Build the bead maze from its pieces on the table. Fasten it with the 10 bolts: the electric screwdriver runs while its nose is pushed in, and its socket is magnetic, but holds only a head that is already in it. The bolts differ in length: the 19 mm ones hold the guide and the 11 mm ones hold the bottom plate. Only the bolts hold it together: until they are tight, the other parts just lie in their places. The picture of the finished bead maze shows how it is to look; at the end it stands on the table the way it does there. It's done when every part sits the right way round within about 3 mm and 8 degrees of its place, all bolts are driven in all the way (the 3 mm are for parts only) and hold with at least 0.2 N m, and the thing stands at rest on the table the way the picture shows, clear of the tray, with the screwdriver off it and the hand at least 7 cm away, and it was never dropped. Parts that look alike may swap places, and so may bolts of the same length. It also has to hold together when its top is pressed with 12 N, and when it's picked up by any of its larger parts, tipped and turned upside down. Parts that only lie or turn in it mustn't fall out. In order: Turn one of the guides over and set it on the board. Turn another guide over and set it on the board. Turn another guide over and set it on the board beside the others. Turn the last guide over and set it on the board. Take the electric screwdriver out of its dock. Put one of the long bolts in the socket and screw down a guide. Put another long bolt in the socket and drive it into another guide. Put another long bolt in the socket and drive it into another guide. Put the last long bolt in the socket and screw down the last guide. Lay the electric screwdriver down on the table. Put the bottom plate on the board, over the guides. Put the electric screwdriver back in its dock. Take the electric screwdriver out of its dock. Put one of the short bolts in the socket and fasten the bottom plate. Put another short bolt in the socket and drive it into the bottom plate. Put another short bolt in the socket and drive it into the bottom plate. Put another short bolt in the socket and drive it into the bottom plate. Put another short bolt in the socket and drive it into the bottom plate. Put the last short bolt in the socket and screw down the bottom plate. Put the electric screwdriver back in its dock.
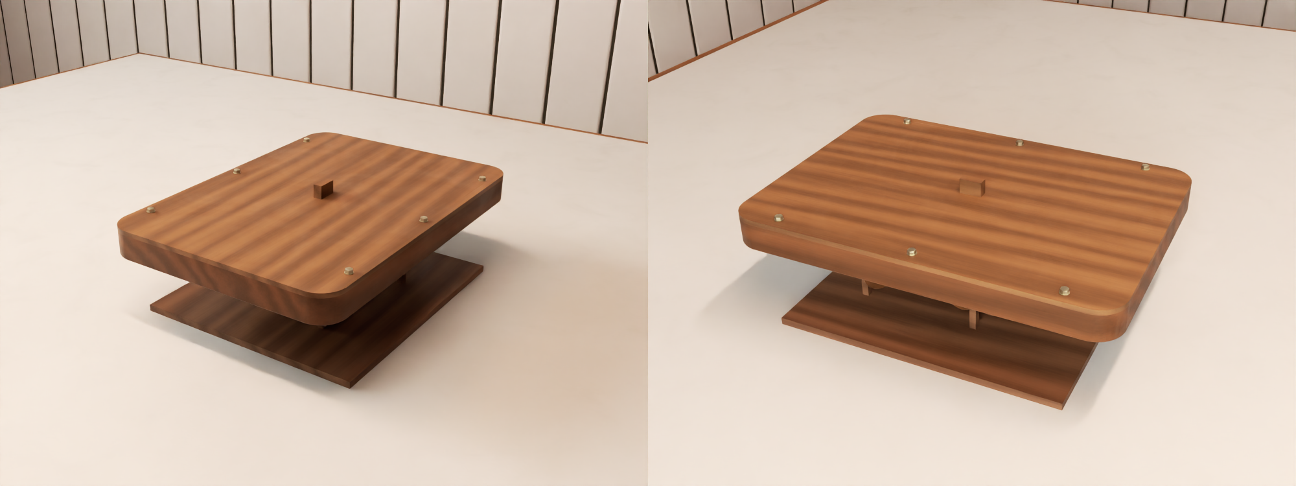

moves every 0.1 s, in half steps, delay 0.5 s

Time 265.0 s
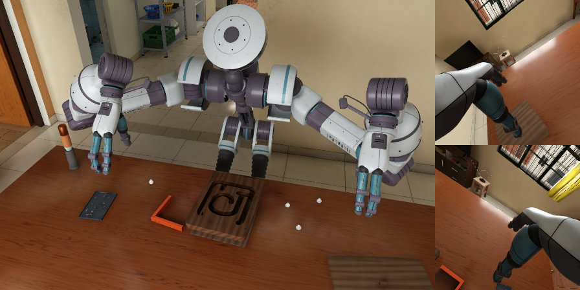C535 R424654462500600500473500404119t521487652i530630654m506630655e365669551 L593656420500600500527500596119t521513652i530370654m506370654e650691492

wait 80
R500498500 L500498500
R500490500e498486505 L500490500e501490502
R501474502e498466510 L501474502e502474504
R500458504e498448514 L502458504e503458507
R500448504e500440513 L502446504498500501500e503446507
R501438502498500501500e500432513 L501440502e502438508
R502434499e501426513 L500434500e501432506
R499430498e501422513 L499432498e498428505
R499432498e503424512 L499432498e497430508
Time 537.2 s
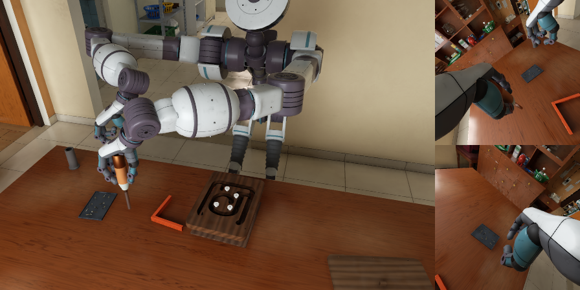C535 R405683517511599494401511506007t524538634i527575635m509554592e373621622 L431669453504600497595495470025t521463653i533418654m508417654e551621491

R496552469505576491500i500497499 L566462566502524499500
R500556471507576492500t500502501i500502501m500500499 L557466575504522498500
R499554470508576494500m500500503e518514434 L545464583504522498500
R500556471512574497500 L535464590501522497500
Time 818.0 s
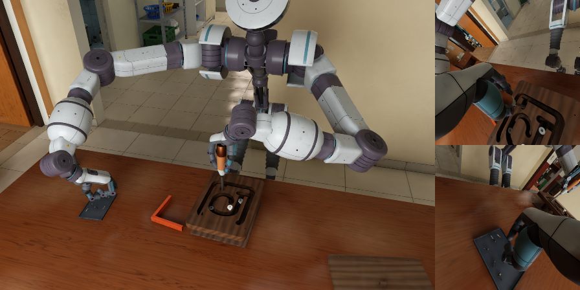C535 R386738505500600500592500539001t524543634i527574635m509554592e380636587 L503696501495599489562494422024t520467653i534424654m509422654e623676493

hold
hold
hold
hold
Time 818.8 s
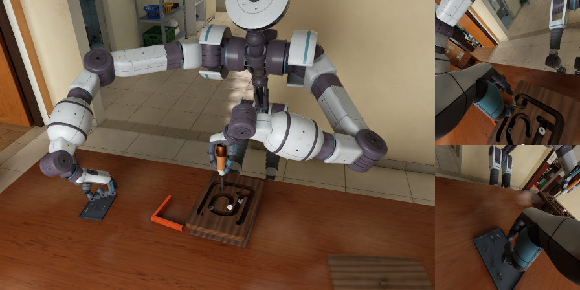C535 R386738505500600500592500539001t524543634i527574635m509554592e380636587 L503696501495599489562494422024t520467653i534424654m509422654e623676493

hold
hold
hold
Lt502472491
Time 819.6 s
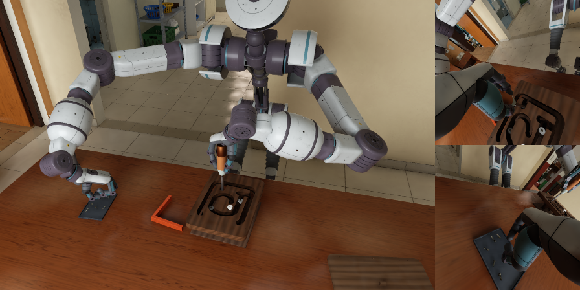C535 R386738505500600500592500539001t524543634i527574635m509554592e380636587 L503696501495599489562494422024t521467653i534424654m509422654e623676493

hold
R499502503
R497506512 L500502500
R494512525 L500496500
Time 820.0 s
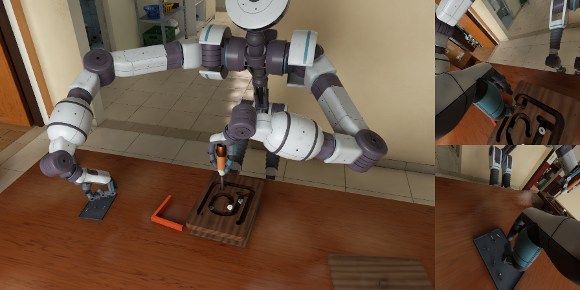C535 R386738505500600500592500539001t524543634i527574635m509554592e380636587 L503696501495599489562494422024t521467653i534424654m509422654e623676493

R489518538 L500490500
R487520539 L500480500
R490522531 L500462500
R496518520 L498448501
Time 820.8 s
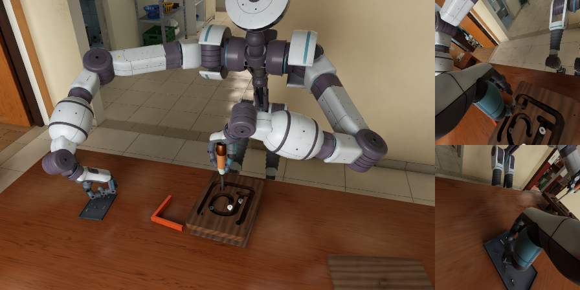C535 R384742512500600500592500539001t524543634i527574635m509554592e378637593 L503693501495599489562495422024t521467653i534423654m509422654e623676492

L444426531
L435428537503500501500
L432428538
L433428540
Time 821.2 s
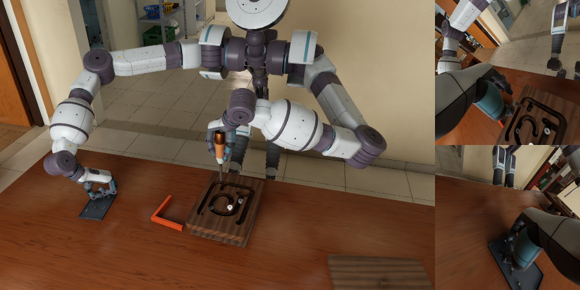C535 R384744514500600500592500539001t524543634i527574635m509554592e378638594 L501681501495599489562494422024t521467653i534423654m509422654e620670490

L434428542
L437432545
L439434548500498500500
R500500500 L445444543501498497500
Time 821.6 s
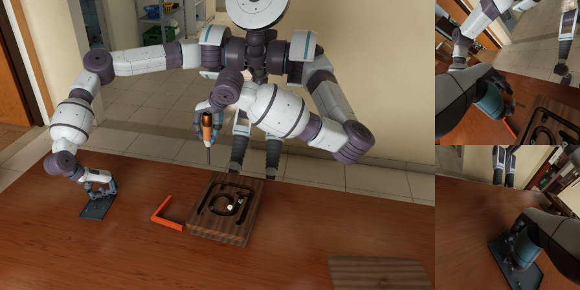C535 R383744514500600500592500539001t524543634i527574635m509554592e378638594 L489667508494599491562497421024t521467653i534423654m509422654e607662486

L457460536499498498500
L472480524m499514494
L484494514500498500500
hold
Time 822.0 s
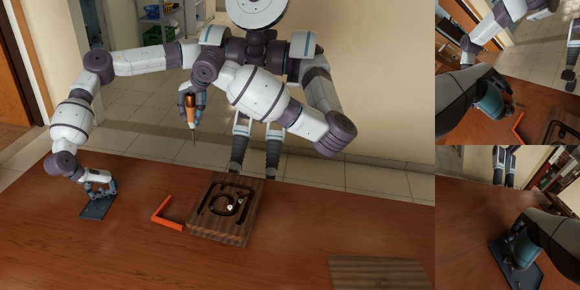C535 R383744514500600500592500539001t524543634i527574635m509554592e378638594 L476653516494599491562496421024t521467653i534423654m509422654e590652483

L500500500
L500500500
hold
hold
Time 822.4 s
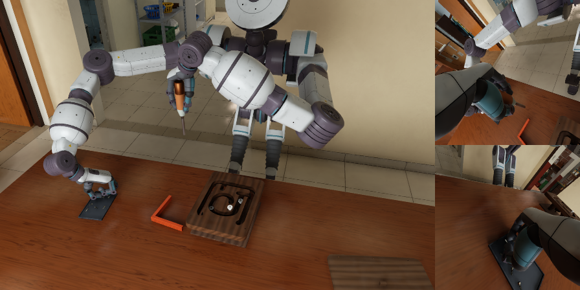C535 R383744514500600500592500539001t524543634i527574635m509554592e378638594 L468646523496599490563495422024t521467653i534423654m509422654e579644483

hold
hold
R500502500
hold
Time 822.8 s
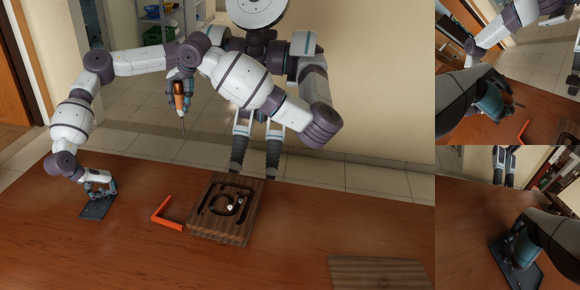C535 R383744514500600500592500539001t524543634i527574635m509554592e378638594 L468647523496599491563495423024t521467653i534423654m508422654e578644483

R500502500 Lt501473491
hold
R500502500t500503500i500499500
Rt500506499i501495500
hold
Rt500504500i501495500
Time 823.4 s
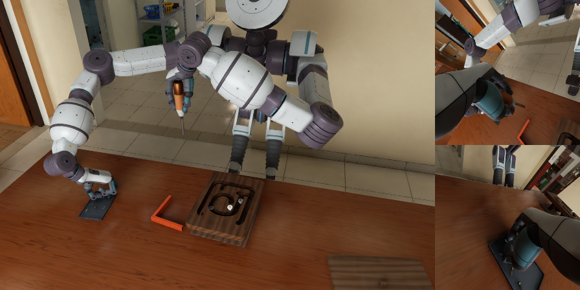C535 R383745514500600500592500539001t524543634i527574635m509554592e378638594 L467647523496599491563495423024t521467653i534423654m508422654e578645483

Rt500503500i500495500
Rt500503500
R500502500t500500499i500499499
Rt500503498i500497498m500500498
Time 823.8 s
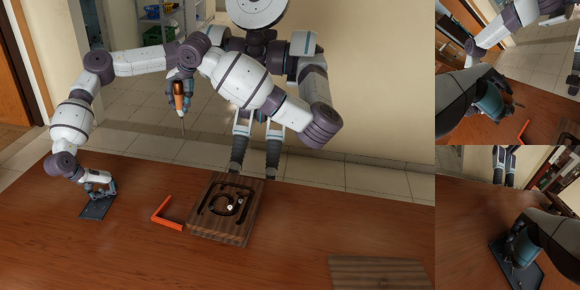C535 R383745514500600500592500539000t524547633i527571635m509554592e378639594 L467647523496599491563495423024t521467653i534423654m508422654e578645483

Rt501505497i501495497m500499496
R501502502
Rm500500496
R500502500t500503499i500497499m500500496
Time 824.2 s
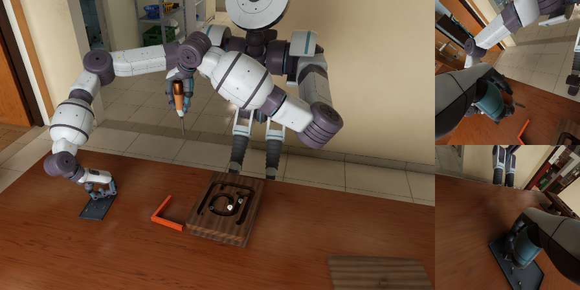C535 R383745514500600500592500539000t524550633i528567636m509554592e378639594 L467647523496599491563495423024t521467653i534423654m508422654e578645483

R500502500m500500496
Rm500500497
Rm500501498
hold
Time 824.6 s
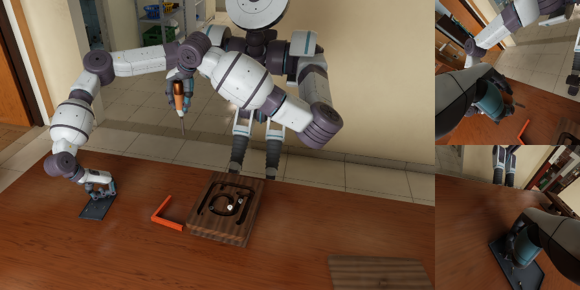C535 R383745514500600500592500539000t524550633i528566635m509554589e378639594 L467647523496599491563495423024t521467653i534423654m508422654e578645483

hold
Lt500473491
Rm500500501
hold
hold
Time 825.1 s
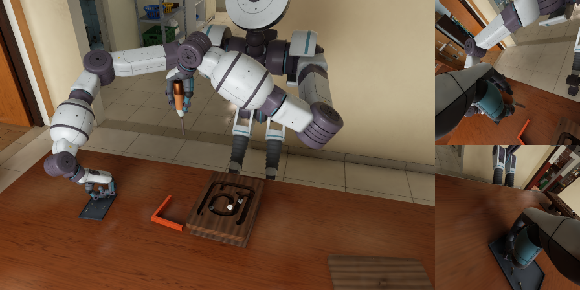C535 R383745514500600500592500539000t524550633i528566635m509555583e378639594 L468647523496599491563495423024t521467653i534423654m508422654e578645483

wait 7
Lm500514494
hold
hold
hold
hold
hold
hold
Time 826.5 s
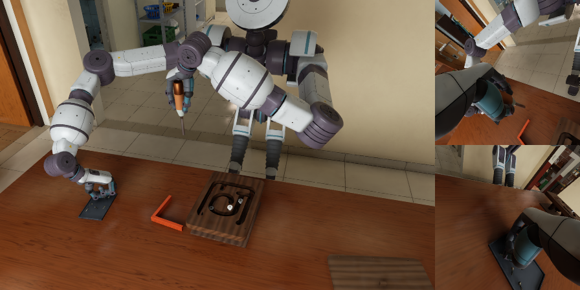C535 R383745514500600500592500539000t524550633i528566635m509555584e378639594 L468647523496599491563495423024t521467653i534423654m508422654e578645483

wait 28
R500500500m500500499
R500494500
R500480500i500498499m500500498
R502464499t501503498
R506450499498496496500m500500498
R515440500498492492500
R532438498494486483500t501503499
R551440496492480473500
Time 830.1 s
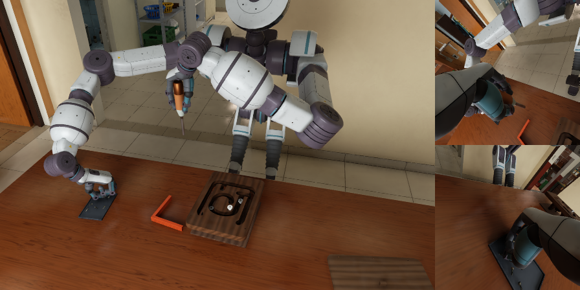C535 R383745514500600500592500539000t524550633i528566635m509555584e378639594 L467647523496599491563495423024t521467653i534423654m509422654e578645483

R567446497488474464500m500500501e499496503
R579448499485468458500
R583448499482466453500
R586450500480466452500
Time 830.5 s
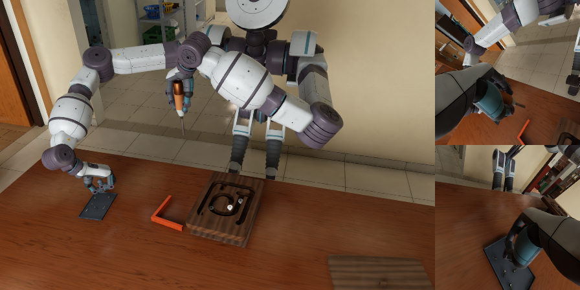C535 R385736514503600499591498541000t524550633i528566635m509555582e377636597 L467647523496599491563495423024t521467653i534423654m509422654e578645483

R585454502480468452500 Lt501473492
R586454504479468450500e504512489
R586454504478468448500
R587452506476470449500
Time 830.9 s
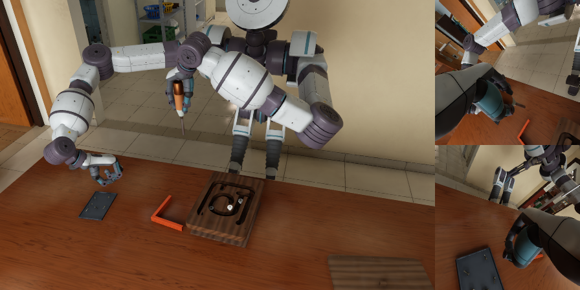C535 R398724513525597493580483557000t524550633i528566635m509555582e376635599 L467647523496599491563495423024t521467653i534423654m509422654e578645483

R585456511476472449500
R585454516474472448500
R585452518473472446500i500498499e505518487
R586452519472472445500
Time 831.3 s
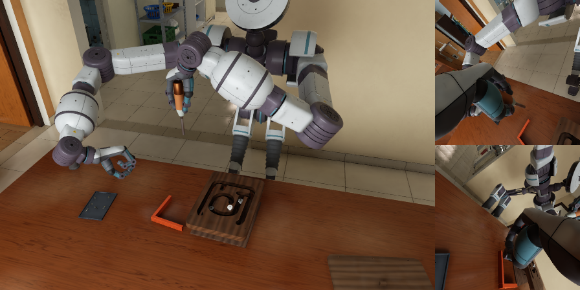C535 R417713513557582490557470577000t524550633i528566635m509555582e377637598 L467647523496599491563495423024t521467653i534423654m509422654e578645483

R586454519475474446500
R583458521475478447500
R575462518479482455500e507520481
R569468516484486466500
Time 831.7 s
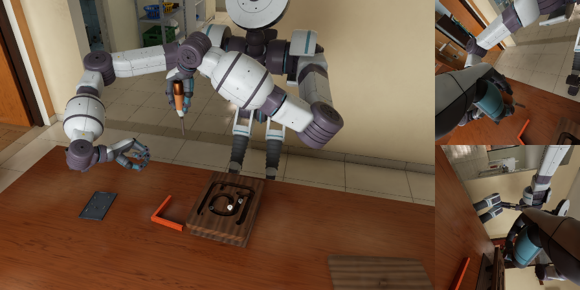C535 R436702515583555492529470591000t525550633i528566635m509555582e377641596 L467647523496599491563495423024t521467653i534423654m509422654e578644483

R560478510491492480500
R549486506496498491500
R533496504498500496500
R521498503
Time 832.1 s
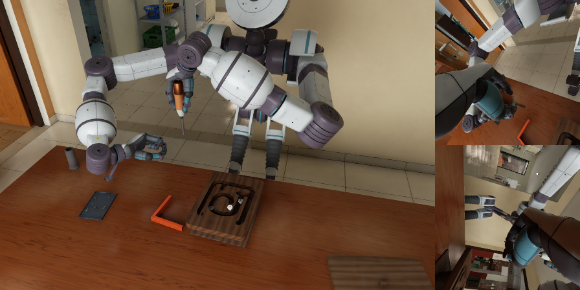C535 R454691520598521502502483598000t525550633i528566635m509555582e379646593 L468647523496599491563495423024t521467653i534423654m509422654e578644483

R509500500
hold
R500500500
hold
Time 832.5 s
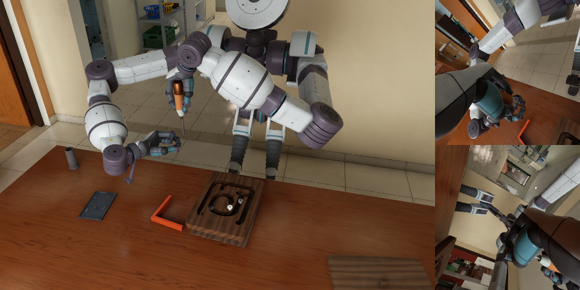C535 R466685522600505507493491599000t525550633i528566635m509555582e380648590 L468647523496599491563495423024t521467653i534423654m509422654e578645483

hold
hold
hold
hold
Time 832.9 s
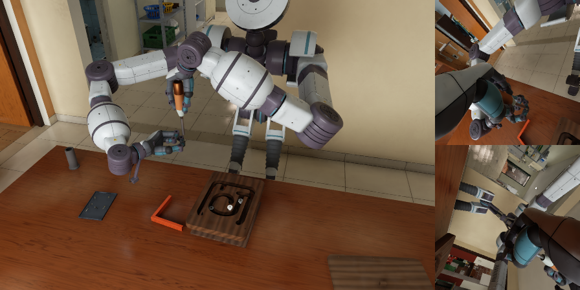C535 R469685522600504507493492599000t525550633i528566635m509555582e380648589 L467647523496599491563495423024t521467653i534423654m509422654e578645483

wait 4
L502506499
L503518496
L505522496
L504518498
Rt500502498 L501510502
L499502503
hold
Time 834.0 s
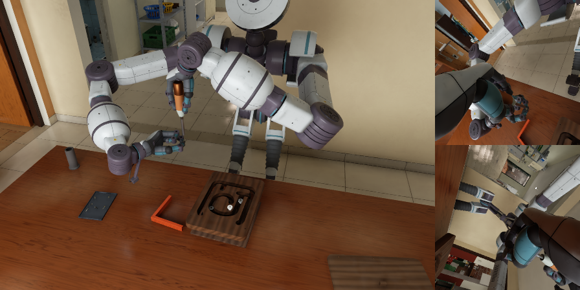C535 R469685522600504507493492599000t525550633i528566635m509555582e380648589 L468648523496599491563495423024t521467653i534423654m509422654e578645483

L500496500
hold
L502500499
L500504500
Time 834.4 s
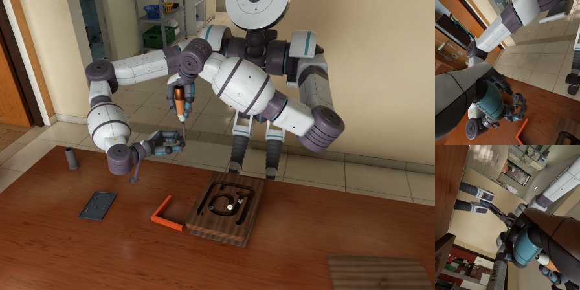C535 R469685522600504507493491599000t525550633i528566635m509555582e380648589 L468651523496599491563495423024t521467653i534423654m509422654e580648483

L500508500
L501510502
L501510502
L500510500
L500512500
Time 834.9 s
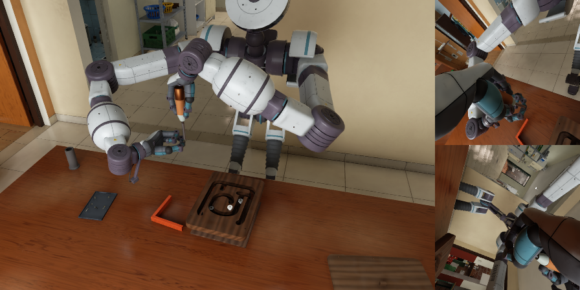C535 R469685522600504507493492599000t525550633i528566635m509555582e380648589 L468652523496599491563495423024t521467653i534423654m509422654e580648483

L500510500
Rt499503499 L500508500
L500506500
hold
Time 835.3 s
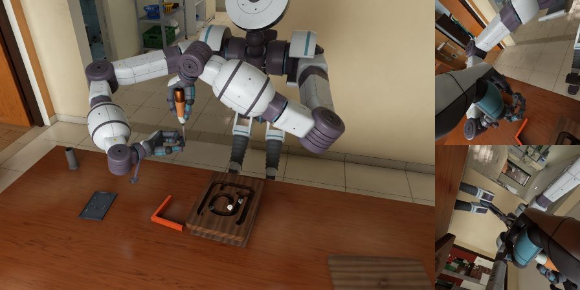C535 R469685522600504507493491599000t525550633i528566635m509555582e380648589 L468654523496599491563495423024t521467653i534423654m509422654e580649483

L500508500
hold
L501508502
Rt498502499 L501508502
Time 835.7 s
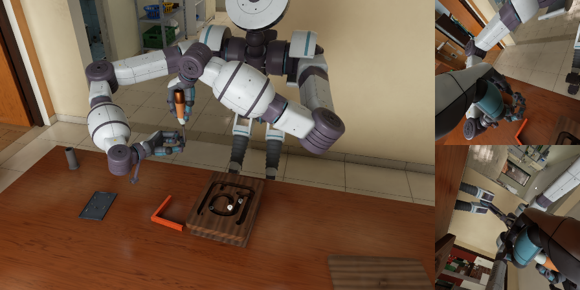C535 R469685522600504507493491599000t526550633i528566635m509555582e380648589 L468655523496599491563495423024t521467653i534424654m509422654e580650483

hold
L500508500
L500510500
hold
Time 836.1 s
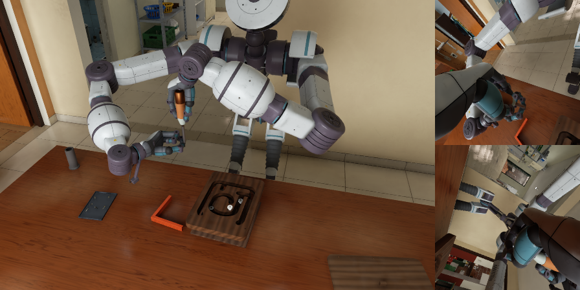C535 R469685522600504507493491599000t526550633i528566635m509555582e380648589 L468655523496599490563495423024t521467653i534424654m509422654e581650483

hold
hold
L502508499
L502510499
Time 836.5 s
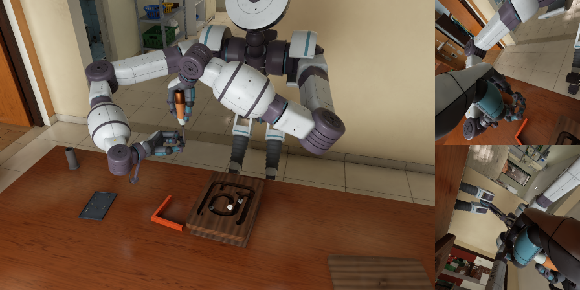C535 R469685522600504507493492599000t526551632i528567636m509555582e380648589 L468655523496599490563495423024t521467653i534424654m509422654e581650483

hold
hold
hold
hold
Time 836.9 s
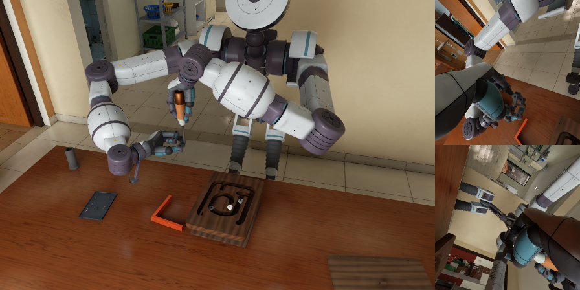C535 R469685522600504507493491599000t526551632i527567636m509555582e380648589 L468656523496599491563495423024t521467653i534424654m509422653e581650484

L501506502e518472496
L501500502
L502492499
L502492499
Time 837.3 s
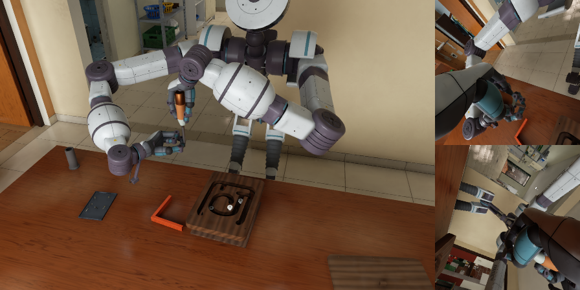C535 R469685522600504507493491599000t526551633i528566636m509555582e380648589 L468656523496599491563496423024t521467653i534424654m509422653e581651484

Rt499502499 L499490498
L500494500
hold
R501500502 L501502502
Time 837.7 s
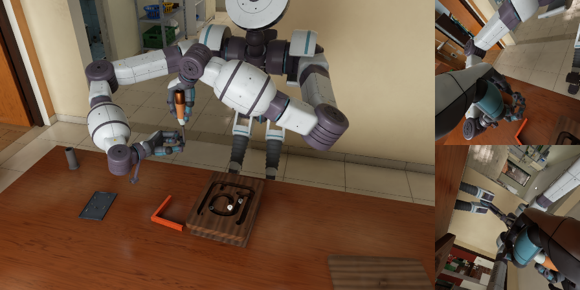C535 R469685522600504507493492599000t526551633i528566636m509555582e380648589 L468655523496599490563495423024t521467653i534424654m509422653e583646483

L500508500
L500510500
L502510499
hold
hold
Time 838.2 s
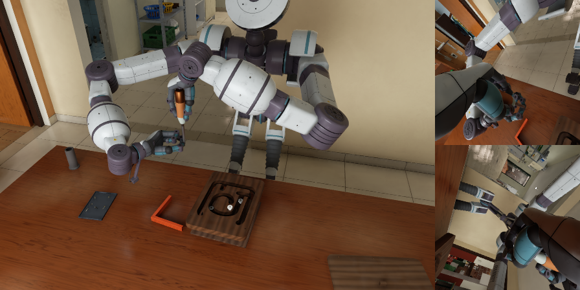C535 R469685522600504507493492599000t525551633i528566635m509555582e380648589 L468654523496599491563495423024t521467653i534424654m509422654e582645483

L501500502
L498496501
L498490501
L500482500
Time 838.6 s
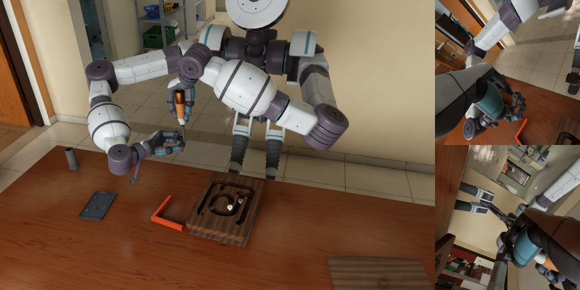C535 R469685523600504507493491599000t526551633i528566635m509555582e380648589 L468655523496599491563495423024t521467653i534424654m509422653e583646483

L500470500
Ri500498500 L500462500
L500464500
Rt501503498 L501474502
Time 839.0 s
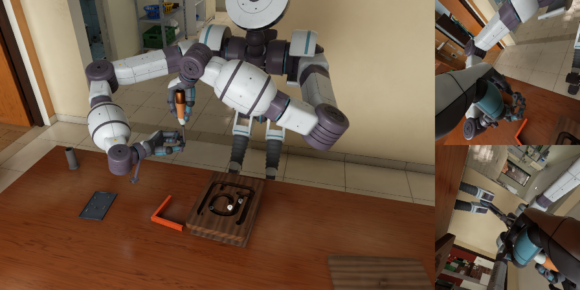C535 R469685523600504507493491599000t526551633i528566636m509555582e380648589 L468655523496599491563495423024t521467653i534424654m509422653e583646483

R500502500t500502499i501498498m500500501 L500486500
L500494500
hold
Ri500498499
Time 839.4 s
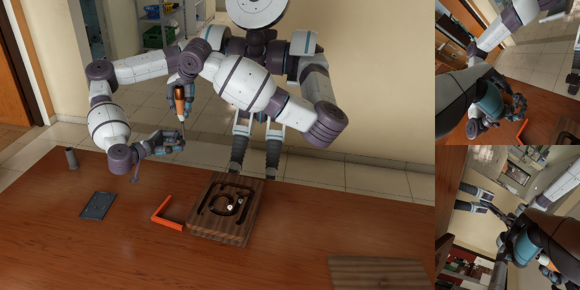C535 R469685522600504507493492599000t524550633i528566635m509555582e380648589 L468650523496599491563495423024t521467653i534424654m509422654e582643483

hold
hold
L500496500
L500490500
